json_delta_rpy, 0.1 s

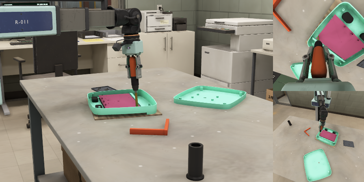R 689 200 165, 4 -8 -100, -47 88 -9, 30. Base. Camera 55 -1239 473, 40 89 -23, 91 -41 -1

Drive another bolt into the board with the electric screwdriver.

{"arm": {"position": {"x": 1.2, "y": -1.1, "z": -0.4}, "rotation": {"roll": 0.4, "pitch": 0.4, "yaw": 2.8}, "grip": 0.21}}
